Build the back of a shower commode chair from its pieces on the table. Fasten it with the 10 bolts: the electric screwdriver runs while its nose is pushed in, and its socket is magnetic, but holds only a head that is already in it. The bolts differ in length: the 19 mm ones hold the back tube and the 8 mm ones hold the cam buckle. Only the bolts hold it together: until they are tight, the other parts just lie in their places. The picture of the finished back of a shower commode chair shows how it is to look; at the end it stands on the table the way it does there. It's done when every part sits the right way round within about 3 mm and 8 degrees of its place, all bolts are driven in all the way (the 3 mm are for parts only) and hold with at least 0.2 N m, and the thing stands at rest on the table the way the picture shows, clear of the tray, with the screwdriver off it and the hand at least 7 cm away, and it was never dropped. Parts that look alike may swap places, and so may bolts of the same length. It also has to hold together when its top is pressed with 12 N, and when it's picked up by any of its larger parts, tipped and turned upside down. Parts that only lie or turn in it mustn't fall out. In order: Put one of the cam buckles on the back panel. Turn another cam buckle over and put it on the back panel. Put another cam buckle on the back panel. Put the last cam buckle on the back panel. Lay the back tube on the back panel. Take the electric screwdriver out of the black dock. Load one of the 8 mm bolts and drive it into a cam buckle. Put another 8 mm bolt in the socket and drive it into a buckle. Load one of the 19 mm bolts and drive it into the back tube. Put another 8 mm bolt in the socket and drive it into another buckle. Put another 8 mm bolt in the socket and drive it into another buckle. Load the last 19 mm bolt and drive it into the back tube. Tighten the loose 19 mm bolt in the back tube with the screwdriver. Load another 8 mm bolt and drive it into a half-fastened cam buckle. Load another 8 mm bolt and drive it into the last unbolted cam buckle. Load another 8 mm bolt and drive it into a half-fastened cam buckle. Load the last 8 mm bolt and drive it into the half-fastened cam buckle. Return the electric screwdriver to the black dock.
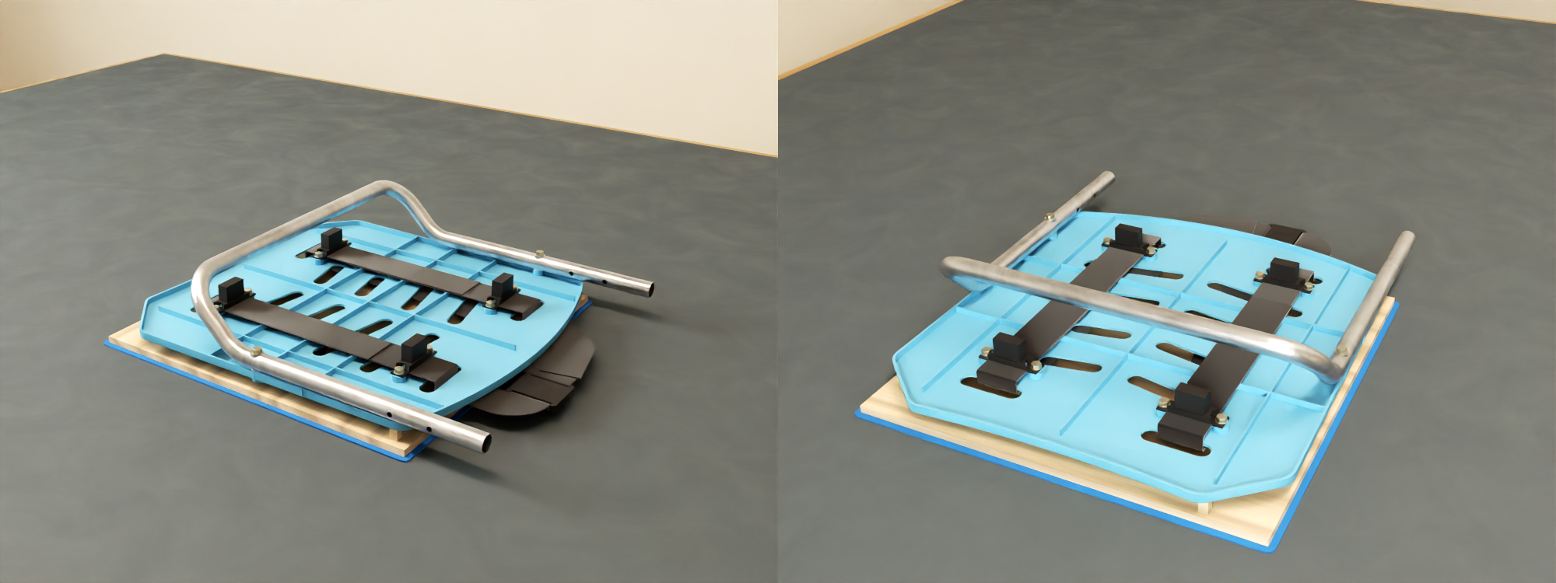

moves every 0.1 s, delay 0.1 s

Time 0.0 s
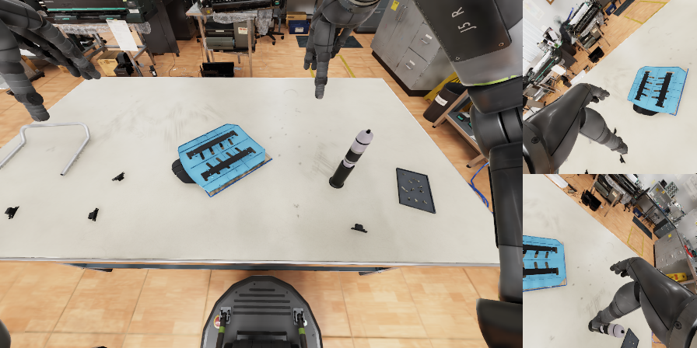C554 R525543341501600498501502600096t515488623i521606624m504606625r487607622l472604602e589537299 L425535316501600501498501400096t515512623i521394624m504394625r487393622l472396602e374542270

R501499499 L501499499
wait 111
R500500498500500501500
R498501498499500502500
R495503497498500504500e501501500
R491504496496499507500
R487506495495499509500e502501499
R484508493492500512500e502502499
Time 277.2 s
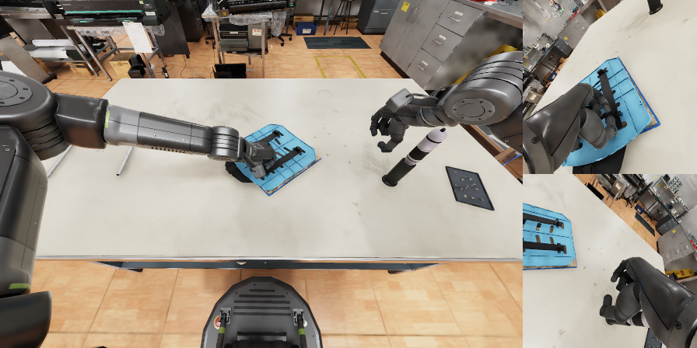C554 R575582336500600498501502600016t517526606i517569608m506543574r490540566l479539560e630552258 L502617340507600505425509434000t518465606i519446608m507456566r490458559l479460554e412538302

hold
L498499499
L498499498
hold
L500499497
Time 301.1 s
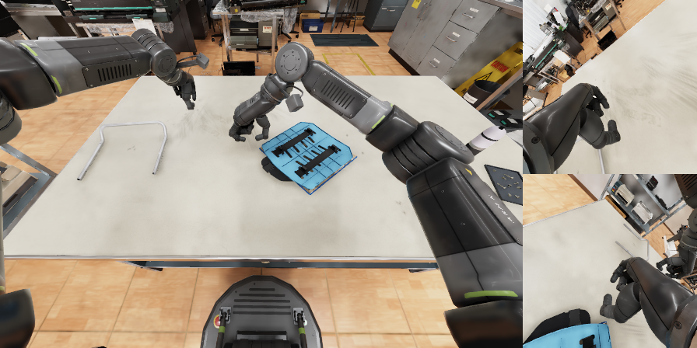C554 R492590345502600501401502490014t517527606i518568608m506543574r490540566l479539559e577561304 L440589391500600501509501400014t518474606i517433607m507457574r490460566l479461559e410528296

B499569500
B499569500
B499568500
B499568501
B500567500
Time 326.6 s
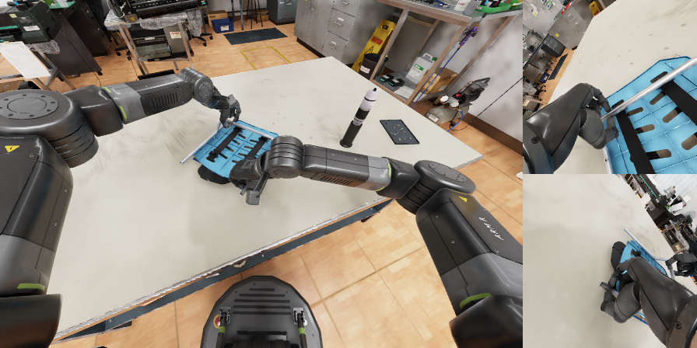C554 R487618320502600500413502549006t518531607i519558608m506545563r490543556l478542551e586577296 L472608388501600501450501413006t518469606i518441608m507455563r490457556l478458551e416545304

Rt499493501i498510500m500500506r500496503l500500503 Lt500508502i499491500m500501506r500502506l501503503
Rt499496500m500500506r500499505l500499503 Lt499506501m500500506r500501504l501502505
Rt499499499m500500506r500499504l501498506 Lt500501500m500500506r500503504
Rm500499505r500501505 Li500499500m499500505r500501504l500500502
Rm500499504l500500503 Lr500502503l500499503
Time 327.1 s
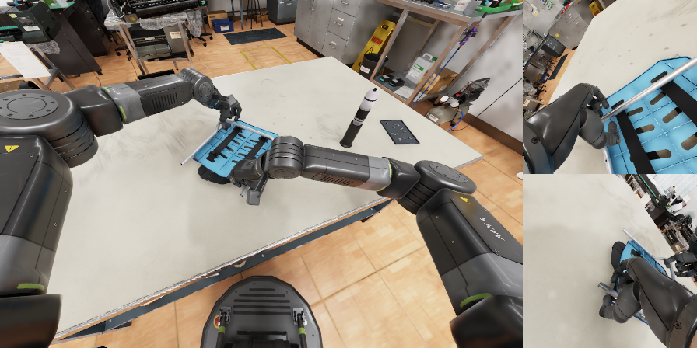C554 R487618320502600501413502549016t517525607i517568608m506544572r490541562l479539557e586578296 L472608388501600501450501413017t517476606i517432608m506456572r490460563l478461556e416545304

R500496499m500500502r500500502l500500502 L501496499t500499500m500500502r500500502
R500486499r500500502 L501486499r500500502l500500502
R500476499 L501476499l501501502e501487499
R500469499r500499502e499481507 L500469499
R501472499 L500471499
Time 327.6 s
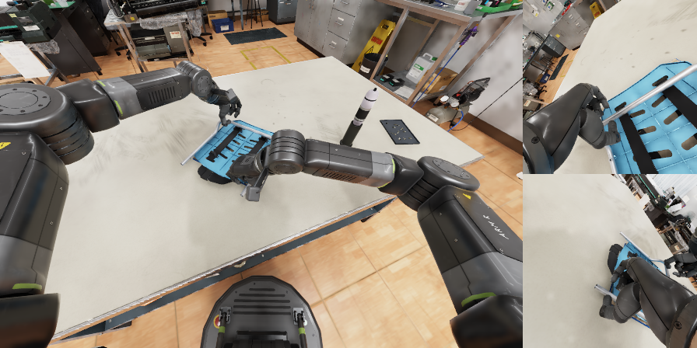C554 R487612319502600501413501549016t517525607i517568608m506544574r490541565l479539559e586575297 L472603388501600501450501413016t517475606i517431608m506456574r490460566l479461559e416543303

R500482499 L500481499
R500493499
hold
hold
hold
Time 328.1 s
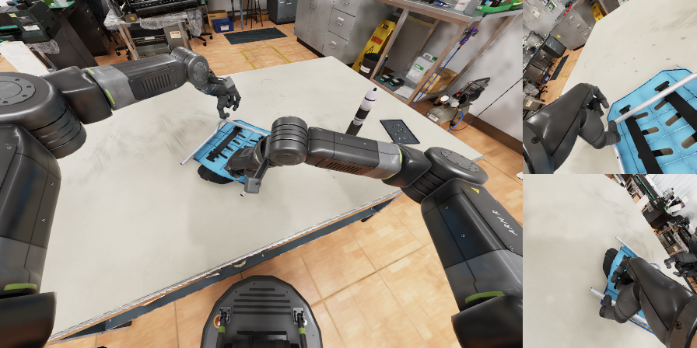C554 R487606319502600501413502549016t517525607i517568608m506544574r490540566l479539559e585571299 L472597388501600501450501413016t517475606i517431608m506456574r490460566l479461560e416539303

hold
hold
L501499499
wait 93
R501496499500501500500 L498496497
R501490499500503500500 L493490494500498500500
R505481503500506500500 L488483490500496500500
R513472511500508500500 L485478486500495500500
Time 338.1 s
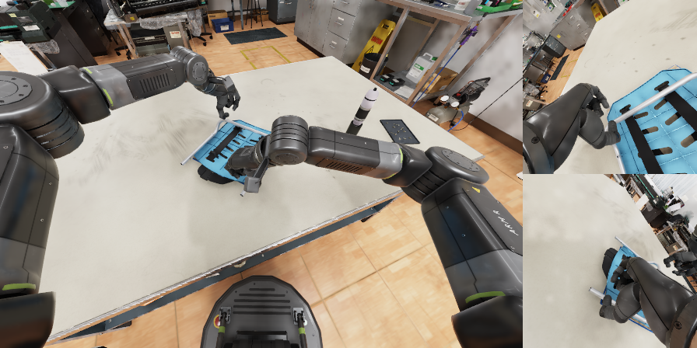C554 R488605319502600500414502550016t517525607i517568608m506544574r490540566l479539559e585570299 L471596387501600501451501413016t517475606i517431608m506456574r490460566l479461560e415538302

R523465521500510500500 L482474483500494500500
R531462527500511500500 L479471482500493500500
R535463528500511500500 L477470481500493500500e478479482
R537462529500511500500 L475471479500492500500
R537462528500512500500 L475471478500492500500
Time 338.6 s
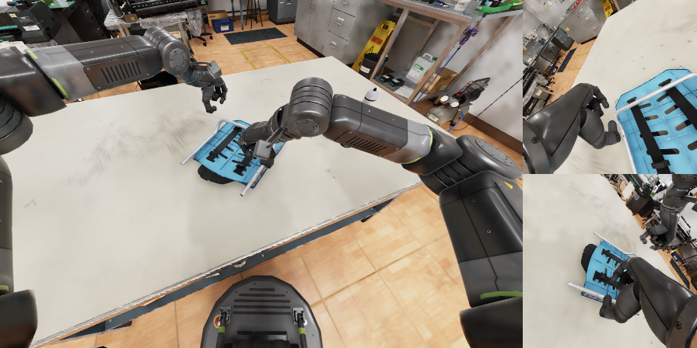C554 R500590331502600500424502564016t517525607i517568608m506544574r490540566l479539559e593560297 L461584380501600501461502408016t517475606i517431608m506456574r490460566l479461560e402529294

R539463526500514500500 L474475476499492500500
R540462524500516500500 L473475477499492500500
R542461521500518500500 L473475477500491500500
R543462518500519499500 L472476477500491500500
R544463515500520499500 L472477476500491501500e481490476
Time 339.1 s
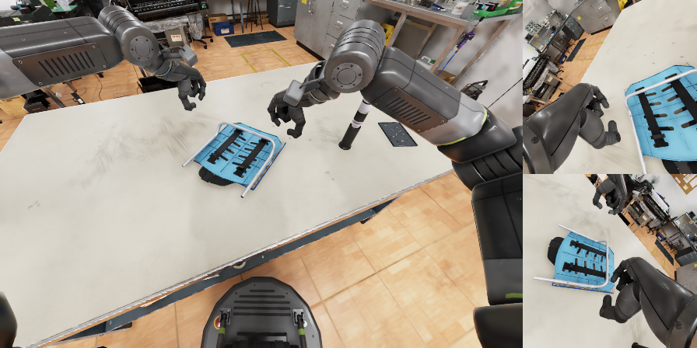C554 R518573343501600499442502581016t517525607i517568608m506544574r490540566l479539559e601552294 L448573370501600502474502403016t517475606i517431608m506456574r490460566l479461560e391524284

R546465514500521500500e514481492 L470480476499491501500
R549467513500523500500 L470484475499490500500
R552468511500524500500 L471485475500490500500
R554472508500526500500 L472488476500491500500
R551478505500525500500 L475490478500492500500
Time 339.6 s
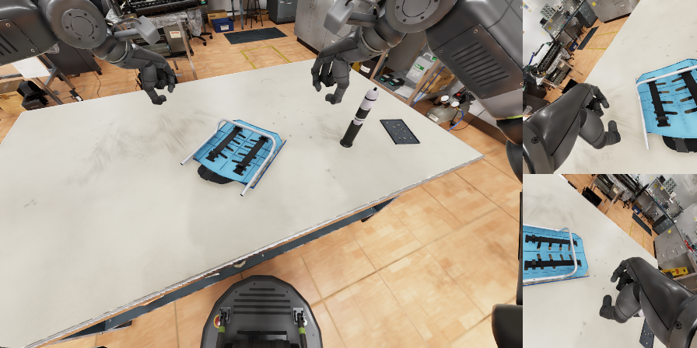C554 R538557348501600498471502596016t517525607i517568608m506544574r490540566l479539559e606543289 L435564359501600502488502401016t517475606i517431608m506456574r490460566l479461560e383520273

R542485503500521499500 L479493482499493500500
R530490502500515499500 L485496486499495501500e492499487
R516495500 L492498492
R506497500500503500500
L500499499500500500500
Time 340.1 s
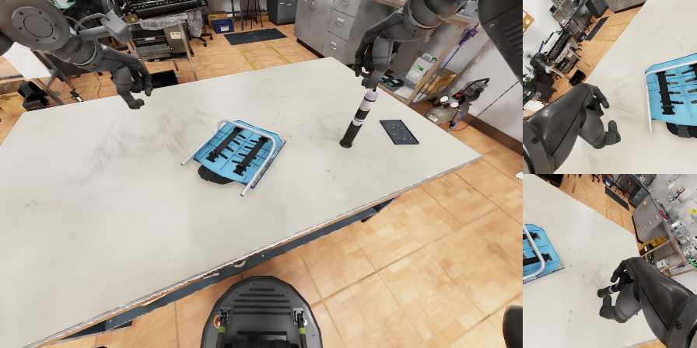C554 R556551351501600498501502600016t517525607i517568608m506544574r490540566l479539559e611540285 L426562352500600501498501400016t517475606i517431608m506456574r490460566l479461560e377522265

hold
hold
L501498499
R500499498
hold
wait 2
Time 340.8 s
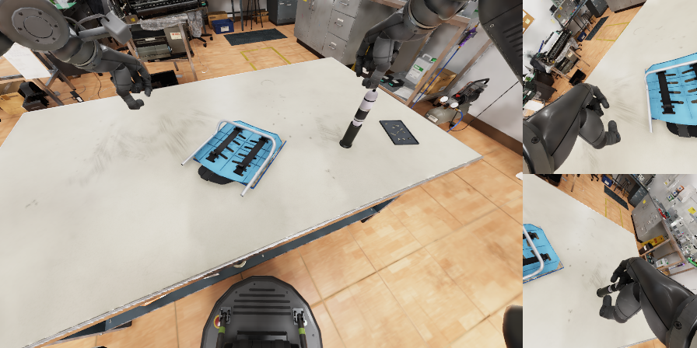C554 R556551351501600498501502600016t517525607i517568608m506544574r490540566l479539559e611540285 L426562352500600501498501400016t517475606i517431608m506456574r490460566l479461560e377522265

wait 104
Lt500500501i500499502m500500501
Lt500505507i499493509m499500510r500500503l500500501
Lt501518516i500479516m498492530r499499523l501503511
Lt499530516i502473514m498464546r496476549l499493535
Lt500529508i504474505m498442537r497448550l495462546
Lt497519500i504486500m500449518r498437528l492439530
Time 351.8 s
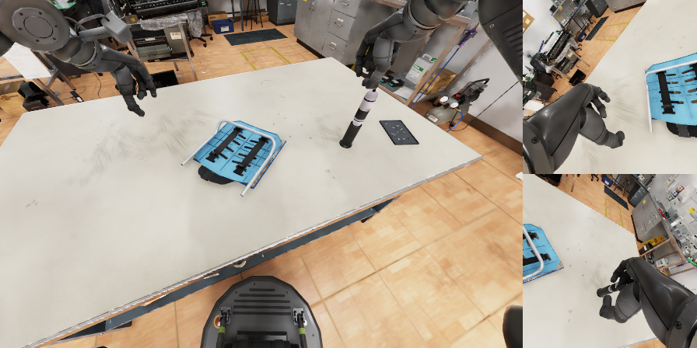C554 R556551351501600498501502600016t517525607i517568608m506544574r490540566l479539559e611540285 L426562352500600501498501400077t517504625i519401625m504423623r487437616l478452598e377522266

Li503493499r501462506
Lm500490499r501481498l498473495
Ll500490496
Lt500501500m500498500r500495499l500493497
Li500499500l500496498
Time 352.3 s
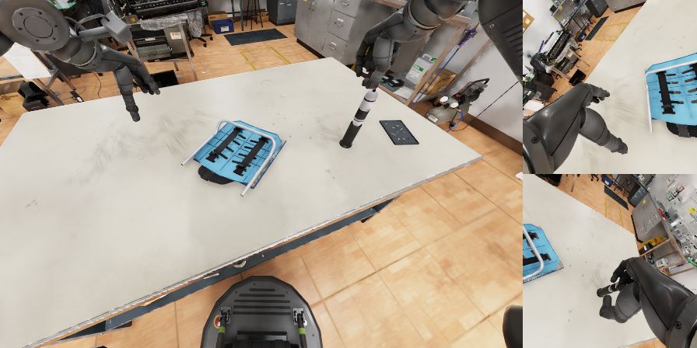C554 R556551351501600498501502600016t517525607i517568608m506544574r490540566l479539559e611540285 L426562352500600501498501400096t515512623i521395625m504394625r488394622l472398604e377522266

hold
hold
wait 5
B501497502
B502490505
B504480510
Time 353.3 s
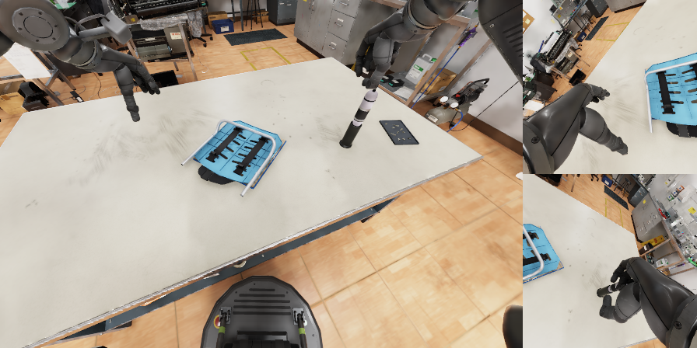C554 R556551351501600498501502600016t517525607i517568608m506544574r490540566l479539559e612540285 L427562352501600501498501400096t515512623i521394624m504393625r488393621l472396602e378522266

B507469515
B509460520
B511452524
B513446527
B515440530
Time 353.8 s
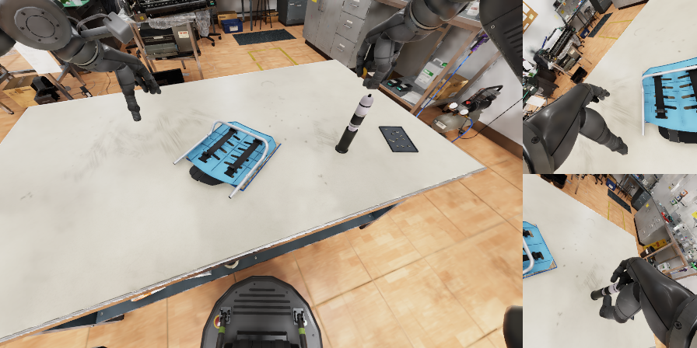C554 R556551351501600498501502600016t517525607i517568608m506544574r490540566l479539559e614540287 L427562352500600501498501400096t515512623i521394624m504393625r488393621l472396602e380521265

B515436533
B516432535
B517430535
B518429535
B517430535
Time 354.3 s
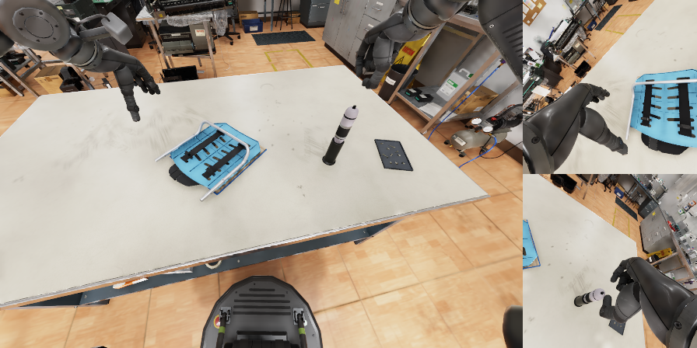C554 R556551351501600498501502600016t517525607i517568608m506544574r490540566l479539559e611540285 L427562352500600501498501400096t515512623i521394624m504393625r488393621l472396602e377522266

B516434534
B515439531
B514443529
B512450526
B510457522
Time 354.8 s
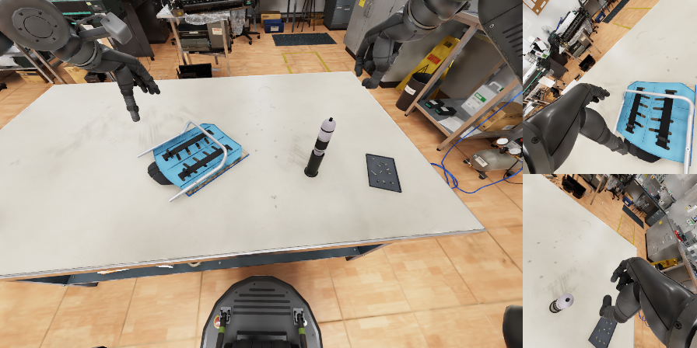C554 R555551351500600498501502600016t517525607i517568608m506544574r490540566l479539559e612540286 L426562352500600501498501400096t515512623i521394624m504393625r488393621l472396602e379522265

B508466517
B506475512
B503485508
hold
hold
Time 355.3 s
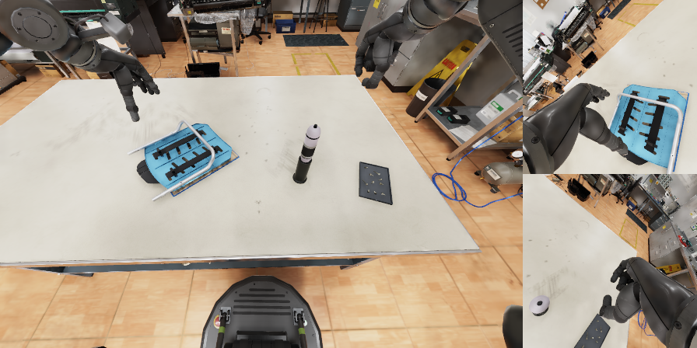C554 R555551350500600498501502600016t517525607i517568608m506544574r490540566l479539559e610540285 L426562352500600501498501400096t515512623i521394624m504393625r488393621l472396602e376522265

hold
hold
hold
hold
hold
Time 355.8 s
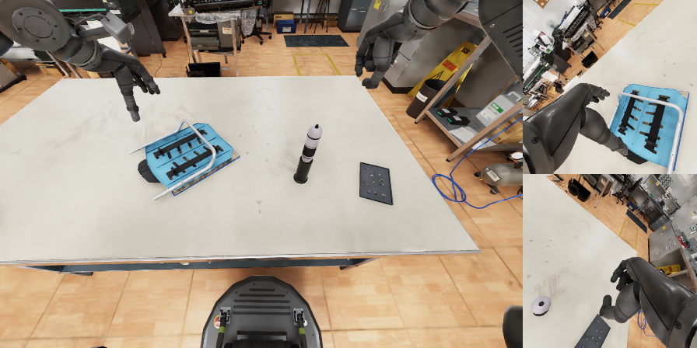C554 R556551351501600498501502600016t517525607i517568608m506544574r490540566l479539559e611540285 L426562352500600501498501400096t515512623i521394624m504393625r488393621l472396602e377522265

hold
hold
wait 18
R502500499t500504500i500496500 L502498500501502500500
R507502498t501509499i501491500 L509497505502507501500
R513506497500499500500t500505499i500498499 L518495512504514503500
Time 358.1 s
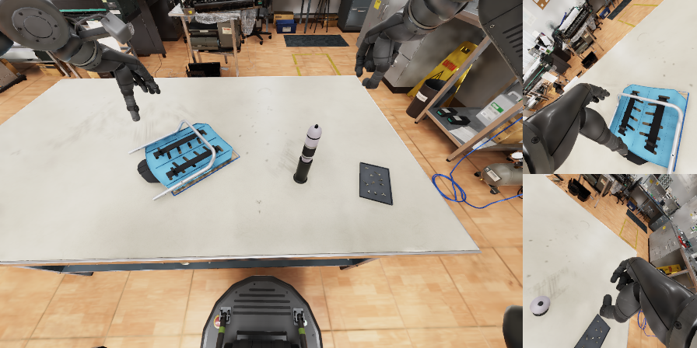C554 R556551351501600498501502600010t517529607i518564608m506544574r490540566l479539559e611541284 L427562353500600502495502400096t515512623i521394624m504393625r488393621l472396602e377522266

R518508496500498500500t501509496i501492496m500500498r500500498l500500498 L530493520506523505500
R520511496500498500500t502515493i503486492m500500497r500500497 L537492525508529506500
R523513496500498500500t503518490i504482490m500500497r500500497l501500497 L540493524511532506500
R526516496500498500500t502515492i503487493m500500497r500500497 L539496520513532505500e512504518
R528518495500497500500t502512494i502490496m500500497r500500497l501501498 L539499514515532504500
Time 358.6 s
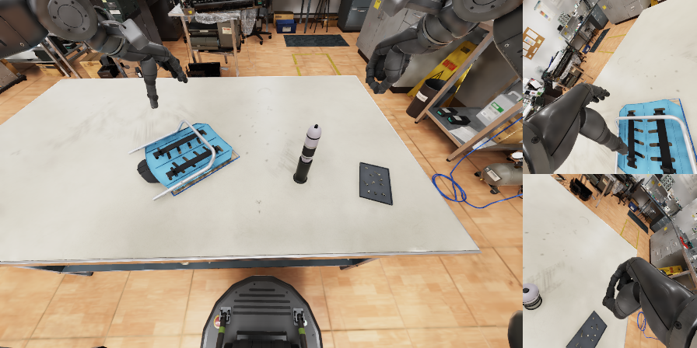C554 R566557349501600498498502600000t519542602i520553603m506544570r490540563l479540556e618545278 L443559364495598517452513413096t515512623i521394624m504393625r488393621l472396602e384522275

R527519493500497500500t501510495i501491497m500500497r500500497l500500498 L539501508517531504500
R525520492500497500500t501508496i502491497m500500497r500500497l500500498 L539504503518530503500
R523521492500498500500t499493503i499505504m500500506r500499503l500499502 L538506499519529503500
R522522492500498500500m500500506r500500504l500499503 L537508496520528502500e499517507
R521522491500498500500i499505502m500500506 L537509492521528502500
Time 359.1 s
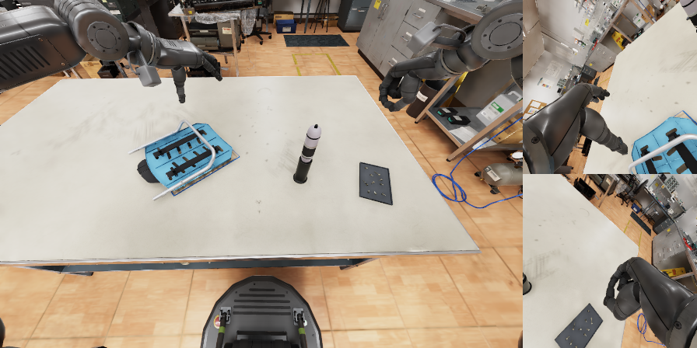C554 R577566347501600498494502600000t518540605i519555607m506543571r491539562l479539556e624550269 L459561367503591542419527448096t515512623i521394624m504393625r488393621l472396602e385527279

R522522490500498500500r500500502l500500502 L537510487521528502500
R521523490500498500500r500500502l500500502 L537513482522527502500
R521524491500498500500 L537514479522527501500
R519525491500498500500l500500501 L537514477523526501500
R519525491500498500500l500500501 L537515475524526502500
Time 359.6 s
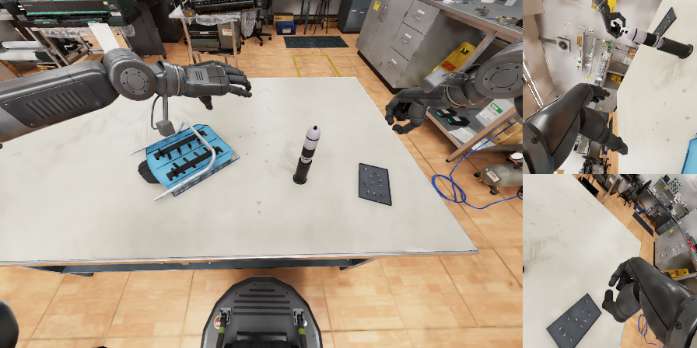C554 R587578343501600498491502600000t518536606i518558608m506543574r491540565l479539559e630554258 L478567362525572565406534499096t515512623i521394624m504393625r488393621l472396602e384539282

R519526491500498500500 L538516472525525502500
R519526492500498500500 L539518468525524501500e506544507
R518526493500498500500 L539519464526523501500
R518526493500498500500 L539521461526523501500
R518526493501498500500 L538521459527522500500
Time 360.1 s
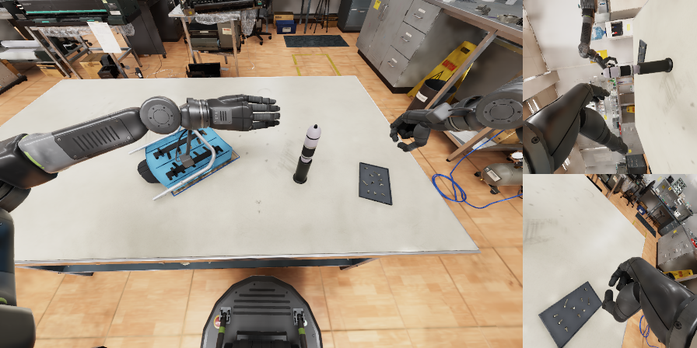C554 R596591339501600497487503599000t518535607i518558608m506543574r491540566l479539560e634555248 L497574348551544574414522547096t515512623i521394624m504393625r488393621l472396602e386557285

R518527493 L537521459526521500500e517550501
R517527494500499500500 L537521460526520500500
R514524495500499500500 L538519466525519500500
R511520496500498500500 L536517475521517500500e528535506
R509517496 L529511490514511500500
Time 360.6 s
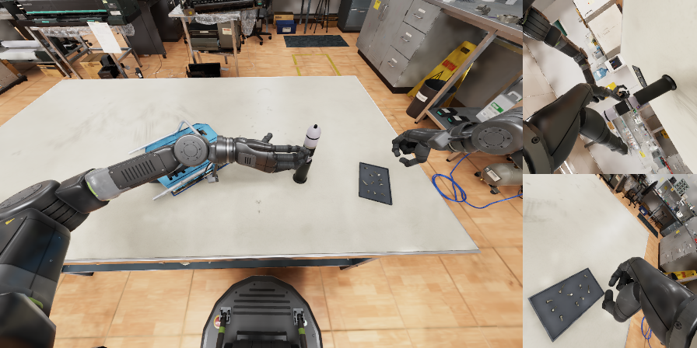C554 R604604337501600498484502599000t518535607i518558608m506543574r491540566l479539560e635555240 L517584329576513563437493577096t515512623i521394624m504393625r488393621l472396602e397583287

R508513497 L520504502
R505508497 L510501505
L503499503
hold
hold
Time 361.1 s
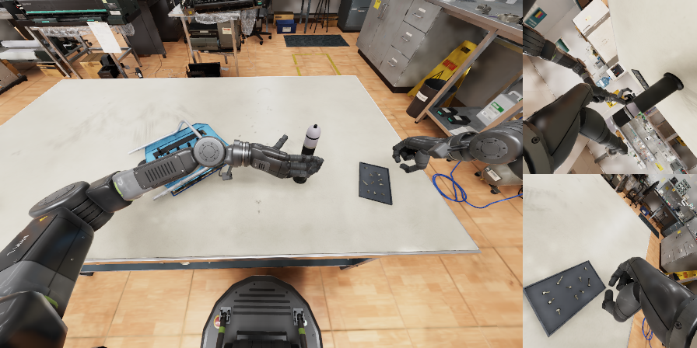C554 R607608336501600498484502599000t518535607i518558608m506543574r491540566l479539560e635555238 L523585330579510561440489579096t515512623i521394624m504393625r488393621l472396602e402585289

L499499499
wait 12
L503499502
L509500507
L517501514
L525502520
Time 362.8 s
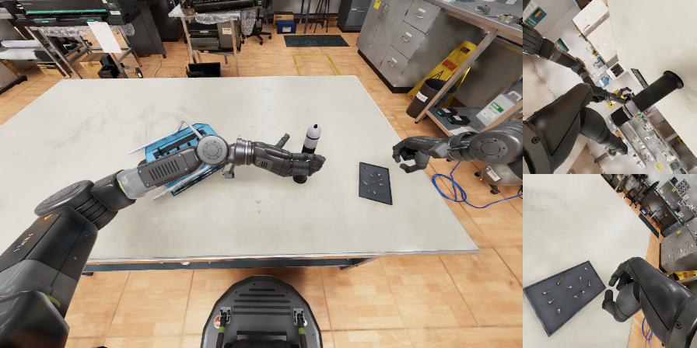C554 R607608336501600498484502599000t518535607i518558608m506543574r491540566l479539560e635555239 L525585332579510561440489579096t515512623i521394624m504393625r488393621l472396602e404585290

L529502524e534502516
L529503523
L525502520
L519501515
L513500511
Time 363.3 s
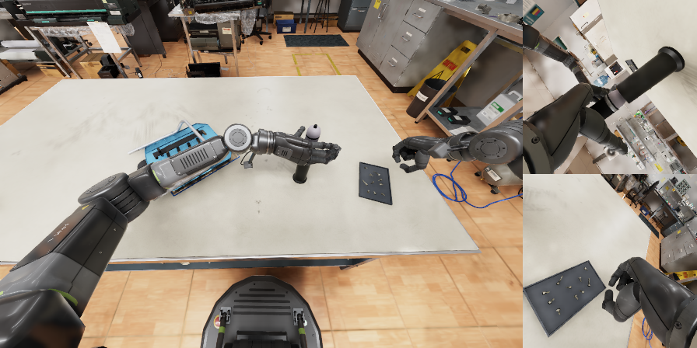C554 R606608336501600498484502599000t518535607i518558608m506543574r491540566l479539560e635555238 L538587342579510561440489579096t515512623i521394624m504393625r488393621l472396602e418587296

L509500508
L505499504
L502499501
hold
hold
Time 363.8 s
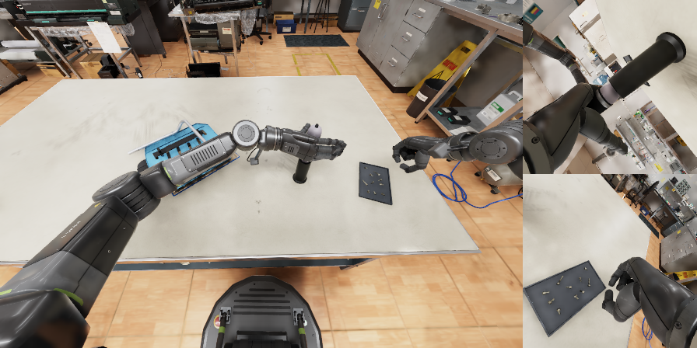C554 R607608336501600498484502599000t518535607i518558608m506543574r491540566l479539560e635555238 L542587345579510561440489579096t515512623i521394624m504393625r488393621l472396602e424588298

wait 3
Lt501497501i500507502m500502500
Lt507481504i500537501m500521499r500509502l500501501
Lt514451499i499562478m501555481r500544495l502523507
Lt516441489i499555447m501561454r502565469l505556497
Lt511447477i499523442m501538444r503555444l506564467
Lt505473483i500499468m500511461r502523446l504538447
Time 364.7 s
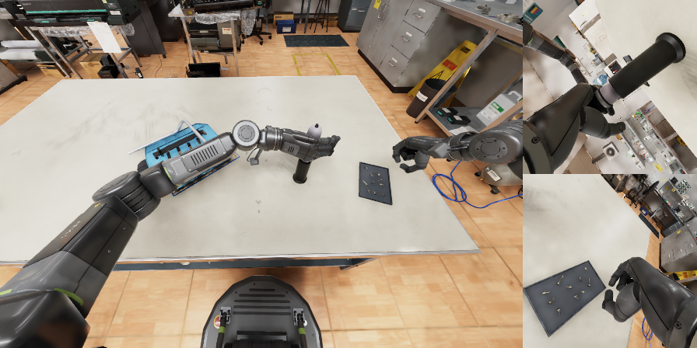C554 R607608336501600498484502599000t518535607i518558608m506543574r491540566l479539560e635555238 L542588345579510561440489579000t529467624i520459600m505449604r488440614l473425609e424588298

Lt501489490i500494487l500510459
Lt500496496i500495487m500498487r500498485l500498484
Lt501496496i501493487m500497487r500496485l499496483
Lt500494497i501493485m500497486r500495484l500494481
Lt500497498i501491486m500496485r500494483l499492480
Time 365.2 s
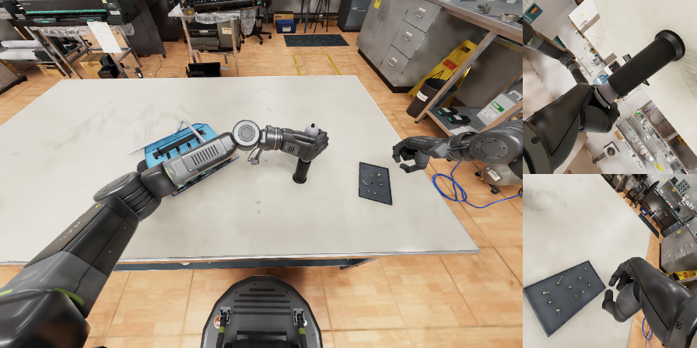C554 R606608336501600498484502599000t518535607i518558608m506543574r491540566l479539560e635555238 L542587346579509561440489579000t534441606i520463574m505462575r490466572l478467570e424588297

Lt500497498i501490485m500494486r499493482l500492481
Lm500494485r499492482l500492480
Lt500497498i501490485m500493484r499491481
Lm500492484r499490482l500492479
Li501490484m500492483r499491480l500490480
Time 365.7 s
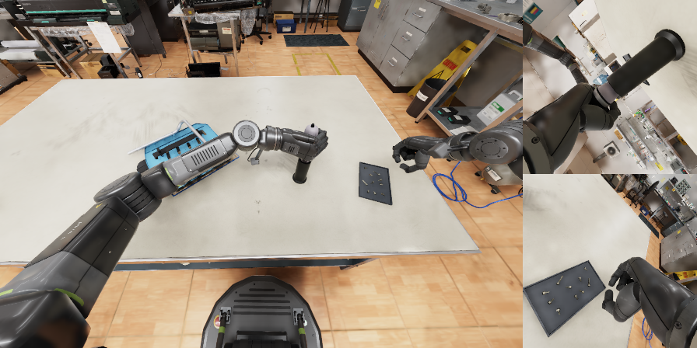C554 R606608336501600498484502599000t518535607i518558608m507543574r491540566l479539560e635555238 L542587346579509561440489579000t534440605i520463573m505463574r490467571l478468569e424588297

Lr499490481l500490478
Lm500492482r499491480l500490479
Li500490484l500490478
hold
Li500490484m500492482r499490480l500490477
